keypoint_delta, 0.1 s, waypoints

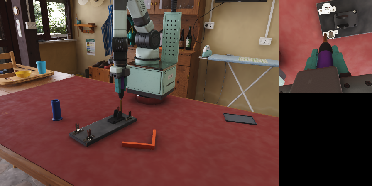R -87 328 995, 1 100 0, -63 1 -77, 30. Camera 1240, 1 33 94, 100 -2 0

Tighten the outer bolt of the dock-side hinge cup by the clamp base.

R500503500481501477519501523
